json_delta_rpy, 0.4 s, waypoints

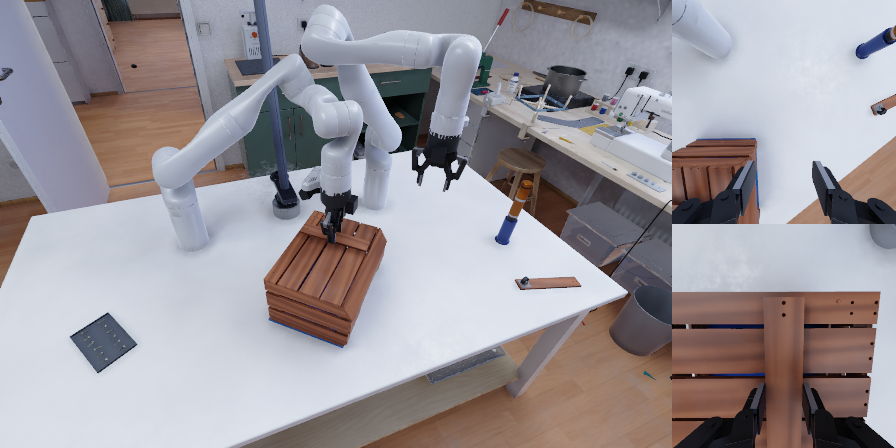R 366 46 194, 0 0 -100, -73 68 0, 36. L 379 319 301, 0 0 -100, 69 73 0, 59. Camera 1016 -216 807, -71 29 -64, 36 93 3

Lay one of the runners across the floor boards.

{"right": {"position": {"x": -0.3, "y": 0.6, "z": -7.1}, "grip": 0.31}, "left": {"position": {"x": 0.0, "y": 0.1, "z": -0.2}}}
